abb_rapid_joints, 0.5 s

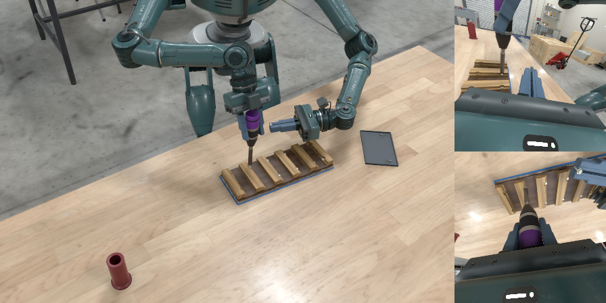R joints 78 28 -77 94 -118 82 -132, 558 -76 159, 39 11 -91, -27 96 0, 36. L joints 44 30 -61 72 -37 60 -98, 483 9 99, -8 -99 -8, -100 8 0, 2. Torso joints 355. Base. Camera 1403 -338 949, -70 16 -70, 22 98 1
T_ROB_R: MoveAbsJ [77.6,28.0,-77.0,93.7,-118.3,81.6,-131.9], vmax, fine, tool0;
T_ROB_R: g_MoveTo 36.2;
T_ROB_L: MoveAbsJ [44.0,30.4,-60.8,72.3,-36.9,59.8,-98.4], vmax, fine, tool0;
T_ROB_L: g_MoveTo 1.8;
Set_torso [354.8];
Set_base [0.0,0.0,0.0];

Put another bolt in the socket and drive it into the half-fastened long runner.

T_ROB_R: MoveAbsJ [83.3,25.9,-74.4,95.9,-113.8,88.3,-129.1], vmax, fine, tool0;
T_ROB_R: g_MoveTo 0.0;
T_ROB_L: MoveAbsJ [43.9,30.4,-60.8,72.4,-36.9,59.8,-98.4], vmax, fine, tool0;
T_ROB_L: g_MoveTo 3.2;
Set_base [0.1,0.1,0.0];
